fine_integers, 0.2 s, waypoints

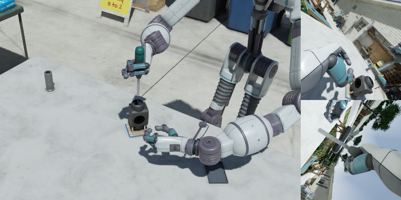R 774 -49 368, 98 -21 1, 21 98 4, 0, tips 48 76 129, 29 48 84, 8 47 83. L 732 112 152, -18 -97 -16, -98 17 6, 3, tips 24 -41 133, 26 -76 136, 8 -54 93. Base. Camera 1482 913 1112, -54 -59 -60, -76 64 5
77430,-4947,36842,1970,15503,-1305,0,4761,7555,12854,2928,4816,8391,761,4738,8331,73152,11211,15161,12161,-13792,9621,315,2425,-4136,13333,2640,-7557,13575,811,-5425,9280,0,0,0

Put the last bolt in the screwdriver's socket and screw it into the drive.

76647,-9882,37420,2134,15608,-1424,0,4683,7932,12596,2982,5514,7285,765,5441,7240,73402,11518,15337,13314,-15225,8864,292,2452,-4145,13325,2609,-7548,13573,797,-5443,9302,2,6,3
